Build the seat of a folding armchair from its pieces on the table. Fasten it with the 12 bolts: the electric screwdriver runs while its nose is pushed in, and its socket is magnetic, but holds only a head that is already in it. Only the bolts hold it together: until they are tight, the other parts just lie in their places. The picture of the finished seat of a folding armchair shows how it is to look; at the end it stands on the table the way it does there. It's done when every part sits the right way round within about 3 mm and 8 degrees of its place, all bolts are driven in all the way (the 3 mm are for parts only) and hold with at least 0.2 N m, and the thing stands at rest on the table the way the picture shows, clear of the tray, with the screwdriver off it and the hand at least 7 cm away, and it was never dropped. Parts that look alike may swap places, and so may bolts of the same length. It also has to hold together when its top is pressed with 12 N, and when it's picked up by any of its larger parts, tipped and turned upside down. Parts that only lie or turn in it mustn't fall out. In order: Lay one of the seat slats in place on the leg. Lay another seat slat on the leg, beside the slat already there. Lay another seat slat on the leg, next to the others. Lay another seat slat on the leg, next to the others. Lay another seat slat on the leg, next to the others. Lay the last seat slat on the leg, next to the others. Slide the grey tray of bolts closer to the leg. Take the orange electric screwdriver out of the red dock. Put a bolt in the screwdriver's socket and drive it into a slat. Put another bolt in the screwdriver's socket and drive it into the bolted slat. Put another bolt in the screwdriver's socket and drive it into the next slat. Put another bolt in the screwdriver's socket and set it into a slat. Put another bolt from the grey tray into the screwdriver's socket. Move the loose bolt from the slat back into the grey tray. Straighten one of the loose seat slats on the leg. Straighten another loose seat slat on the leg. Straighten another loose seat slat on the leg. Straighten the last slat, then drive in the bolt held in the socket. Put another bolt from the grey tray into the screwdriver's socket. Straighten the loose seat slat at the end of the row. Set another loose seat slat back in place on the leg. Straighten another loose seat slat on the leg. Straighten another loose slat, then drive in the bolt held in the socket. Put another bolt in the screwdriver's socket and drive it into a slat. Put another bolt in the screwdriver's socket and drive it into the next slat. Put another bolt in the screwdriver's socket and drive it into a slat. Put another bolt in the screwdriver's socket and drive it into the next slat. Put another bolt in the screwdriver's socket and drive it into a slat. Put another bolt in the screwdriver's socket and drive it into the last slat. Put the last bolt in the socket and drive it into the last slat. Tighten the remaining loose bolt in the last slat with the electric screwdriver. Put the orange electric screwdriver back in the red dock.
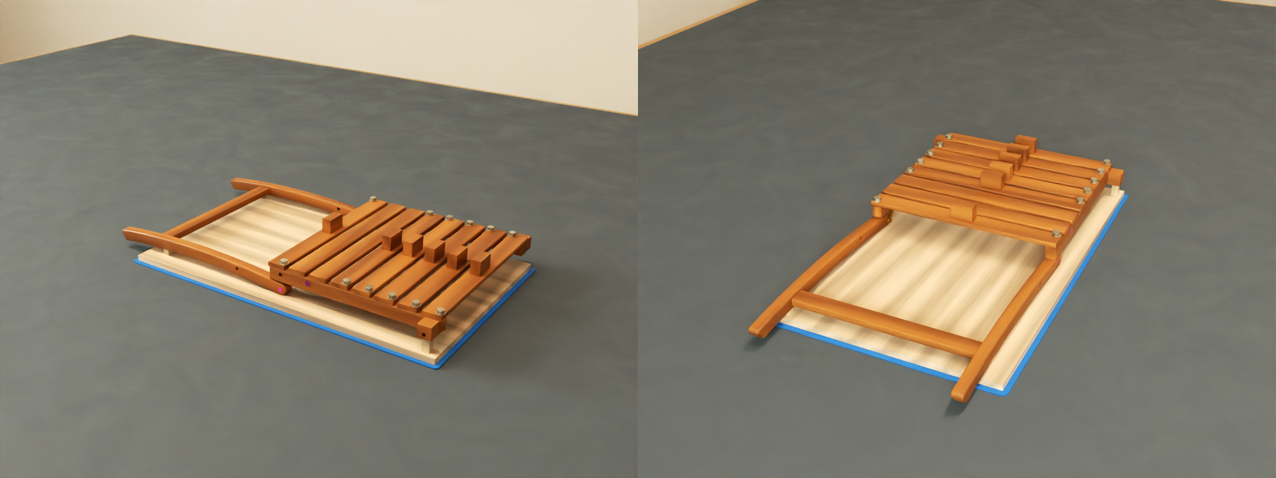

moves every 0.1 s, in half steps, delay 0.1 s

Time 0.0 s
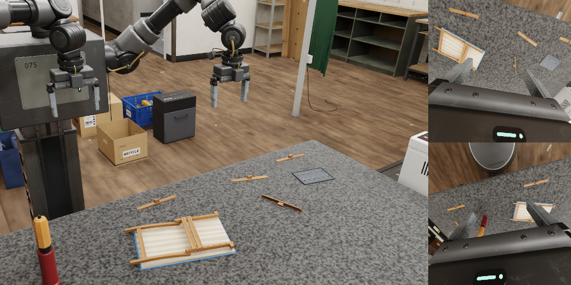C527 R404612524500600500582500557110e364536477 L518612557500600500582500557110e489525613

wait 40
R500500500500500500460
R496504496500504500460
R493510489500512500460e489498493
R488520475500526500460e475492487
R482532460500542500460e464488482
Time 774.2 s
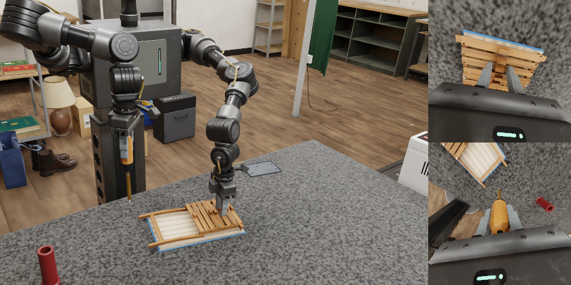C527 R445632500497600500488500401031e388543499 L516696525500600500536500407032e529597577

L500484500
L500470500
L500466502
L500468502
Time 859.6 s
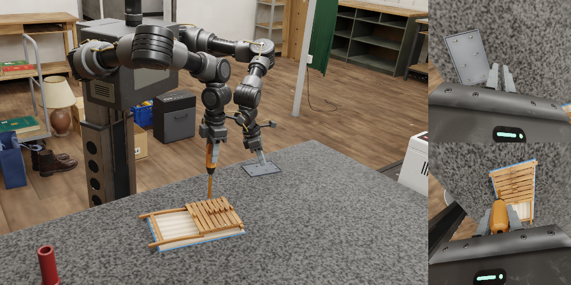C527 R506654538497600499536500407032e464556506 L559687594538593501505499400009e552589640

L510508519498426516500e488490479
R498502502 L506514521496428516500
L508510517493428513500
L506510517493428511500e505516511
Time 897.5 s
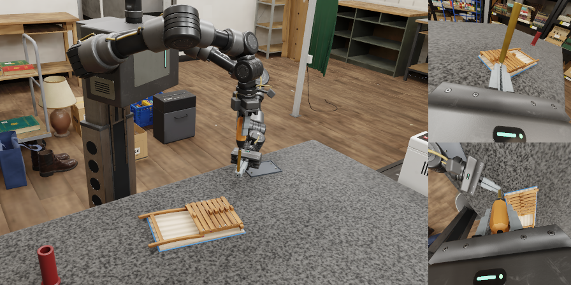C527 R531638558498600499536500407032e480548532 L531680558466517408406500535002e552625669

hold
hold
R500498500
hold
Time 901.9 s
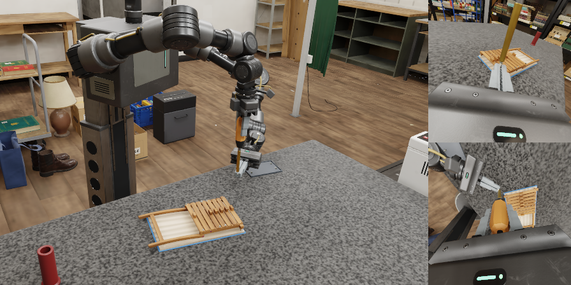C527 R530638557497600499536500407032e480548531 L531680558466517408406500535002e552625669

hold
hold
R500500500
hold
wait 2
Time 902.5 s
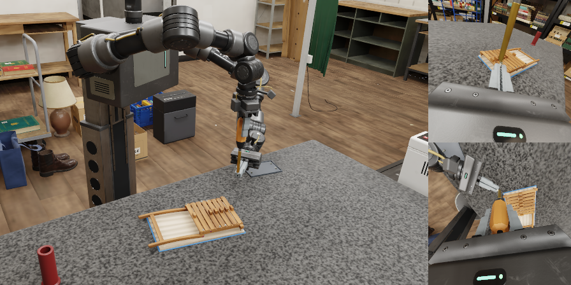C527 R531638556497600499536500407032e480548531 L531680558466517408406500535002e552625669

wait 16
R500498502
R499492508
R501490512
R499494510
R498498504
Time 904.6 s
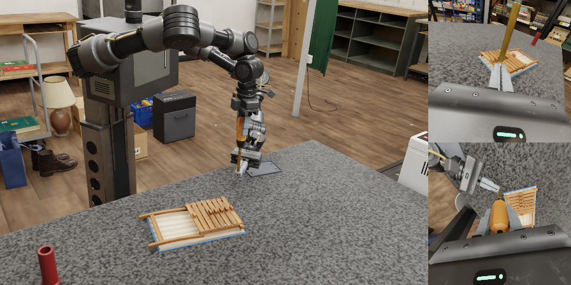C527 R531637557497600498536500407032e480548532 L531679558465516408406500535002e552625669

R496500500
R496500498
hold
R500498498
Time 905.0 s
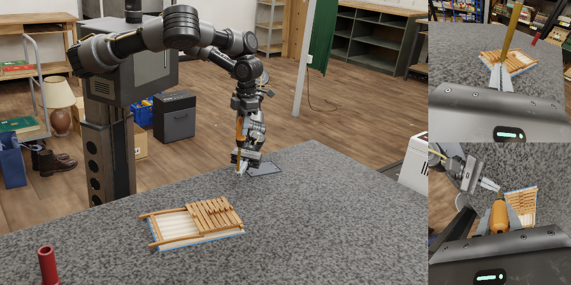C527 R530637557497600499536500407032e480548531 L531679558466516408406500535002e552625670

R502498502
R502500504
R498500504
R494500499
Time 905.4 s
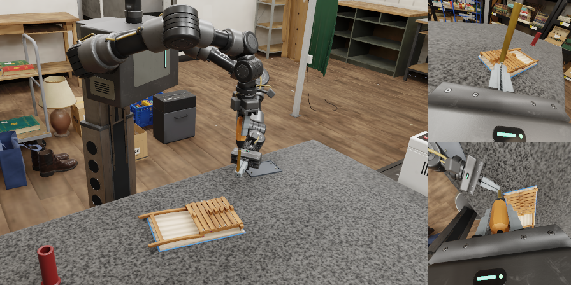C527 R531638558497600499536500407032e480548532 L531680558466516408406500535002e552625670

R499500494
R503498494
R504498500
R501498506
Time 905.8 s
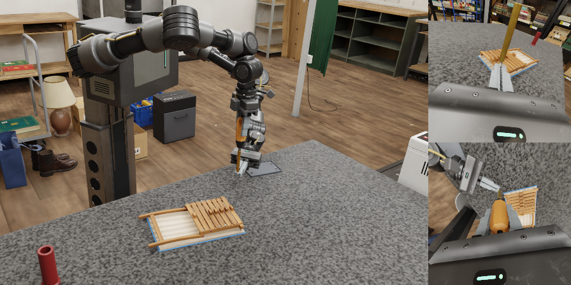C527 R531638557497600499536500407032e480548531 L531680558466517408406500535002e552625669

R497498506
R494498501
R496500498
R500500496
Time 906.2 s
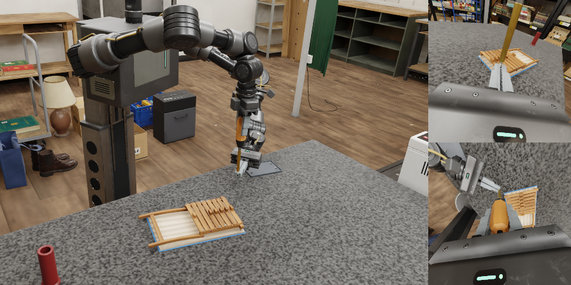C527 R530638558498600498536499407032e480548531 L531680558466516408406500535002e552625670

R505500494 L500498500
R505500494
hold
hold
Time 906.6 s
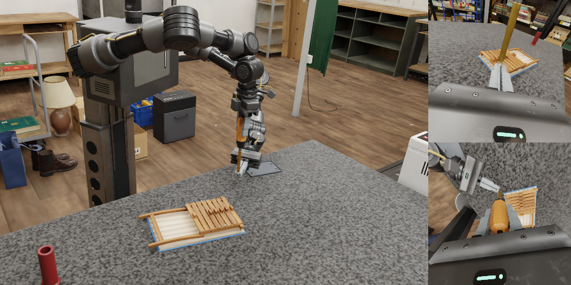C527 R531638557497600499536500407032e480548531 L531680558466517408406500535002e552625669

R498500498
hold
hold
hold
